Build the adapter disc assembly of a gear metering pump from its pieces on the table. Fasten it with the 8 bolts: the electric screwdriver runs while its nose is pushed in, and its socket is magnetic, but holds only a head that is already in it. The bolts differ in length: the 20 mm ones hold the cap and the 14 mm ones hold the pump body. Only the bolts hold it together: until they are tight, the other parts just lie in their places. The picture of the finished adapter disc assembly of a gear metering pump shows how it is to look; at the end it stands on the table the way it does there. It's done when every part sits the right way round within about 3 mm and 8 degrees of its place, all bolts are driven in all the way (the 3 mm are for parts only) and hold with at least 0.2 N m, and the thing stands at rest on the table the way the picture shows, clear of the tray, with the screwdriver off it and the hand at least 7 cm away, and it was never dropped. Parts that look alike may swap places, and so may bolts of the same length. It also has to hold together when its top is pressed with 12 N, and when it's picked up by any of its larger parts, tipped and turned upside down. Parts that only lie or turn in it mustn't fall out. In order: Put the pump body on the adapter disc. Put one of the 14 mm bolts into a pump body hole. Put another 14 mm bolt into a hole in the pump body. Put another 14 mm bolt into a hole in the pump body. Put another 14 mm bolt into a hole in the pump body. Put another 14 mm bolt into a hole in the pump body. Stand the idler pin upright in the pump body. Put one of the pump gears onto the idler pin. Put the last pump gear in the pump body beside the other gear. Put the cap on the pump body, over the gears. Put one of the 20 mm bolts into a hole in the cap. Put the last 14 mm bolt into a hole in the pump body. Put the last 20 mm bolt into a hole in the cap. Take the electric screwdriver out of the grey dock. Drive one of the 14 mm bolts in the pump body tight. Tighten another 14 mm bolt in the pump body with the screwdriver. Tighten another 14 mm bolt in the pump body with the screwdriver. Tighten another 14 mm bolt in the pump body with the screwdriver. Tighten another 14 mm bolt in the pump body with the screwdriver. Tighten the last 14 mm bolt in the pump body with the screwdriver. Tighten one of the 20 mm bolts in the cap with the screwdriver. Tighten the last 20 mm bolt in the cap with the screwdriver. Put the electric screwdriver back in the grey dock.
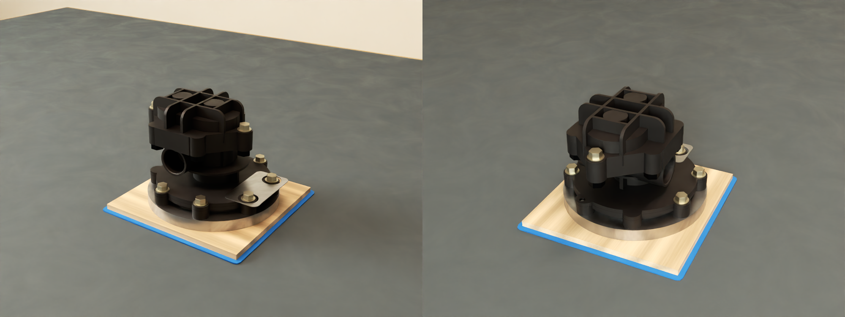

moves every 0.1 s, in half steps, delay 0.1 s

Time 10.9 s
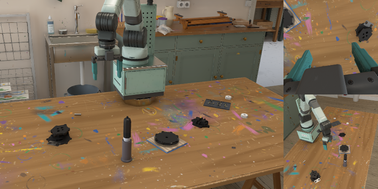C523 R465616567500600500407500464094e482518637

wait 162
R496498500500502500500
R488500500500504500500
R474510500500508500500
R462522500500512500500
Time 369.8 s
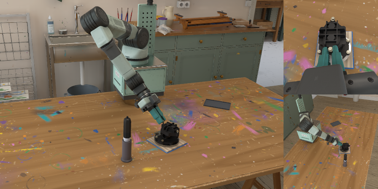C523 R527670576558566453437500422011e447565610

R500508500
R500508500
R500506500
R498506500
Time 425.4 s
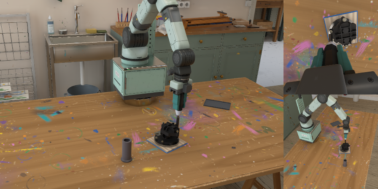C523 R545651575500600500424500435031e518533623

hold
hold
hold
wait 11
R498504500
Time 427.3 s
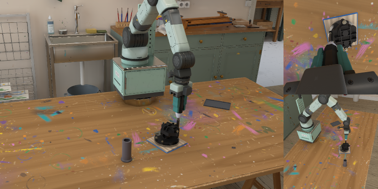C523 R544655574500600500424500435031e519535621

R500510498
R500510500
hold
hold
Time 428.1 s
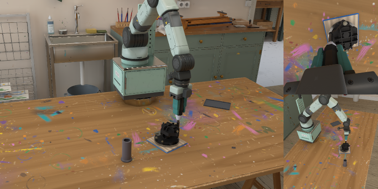C523 R545656574500600500424500435031e519536620

hold
R498506502
hold
R500506500
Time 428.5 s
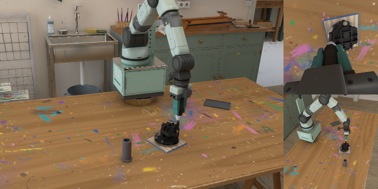C523 R545657574500600499424500435031e519536620

hold
R500508500
hold
hold
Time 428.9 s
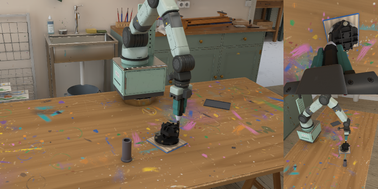C523 R545657574500600500424500435031e519536620

hold
R498506500
hold
R500506500
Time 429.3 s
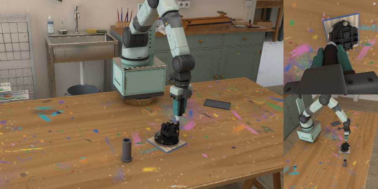C523 R545657574500600500424500435031e519537620

R500508500
hold
hold
hold
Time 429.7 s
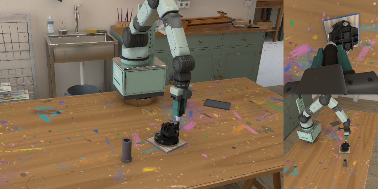C523 R545658574500600500424500435031e519537620

hold
hold
R498506500
hold
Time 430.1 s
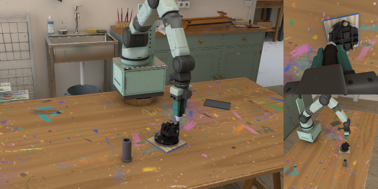C523 R545658574500600500424500435031e519537620

R500506500
R500506500
hold
R498506500
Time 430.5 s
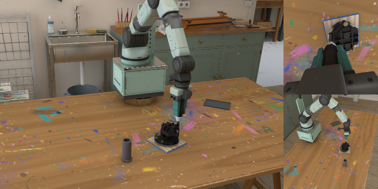C523 R545658574500600500424500435031e519537620

hold
R500506500
hold
hold
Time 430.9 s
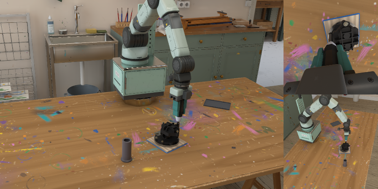C523 R545658574500600500424500435031e519537619

hold
hold
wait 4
R498504500
R498498500
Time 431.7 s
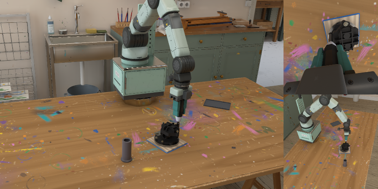C523 R545658574500600500424500435031e519537619

R500486500
R500474500
R502456500
R500448502
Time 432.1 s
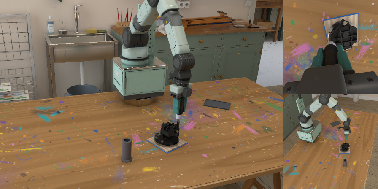C523 R545653574500600500424499435031e518534622

R500444500
R500446496
R500454486
R500464476
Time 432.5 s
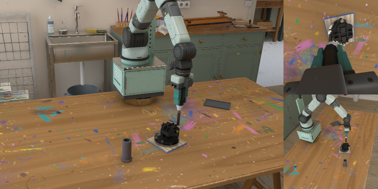C523 R544641572500600500424499435031e516529626

R498476462
R496486452
R493494448
R490498452
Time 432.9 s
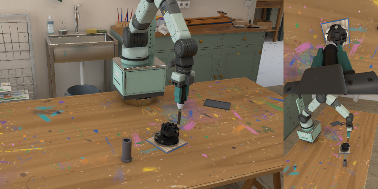C523 R544639563500600500424500435031e515532623

R492500466
R494498480
hold
hold
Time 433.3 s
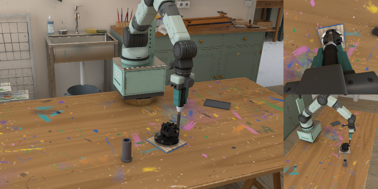C523 R542639558500600500424500435031e514535620

R500498500
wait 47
R500502500
R498510500
R498516500
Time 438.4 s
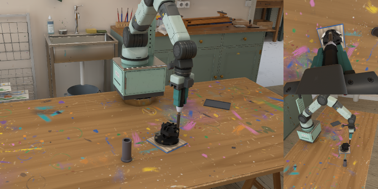C523 R542640558500600500424500435031e514535619

R498516500
R500516500
R500512500
R500510500
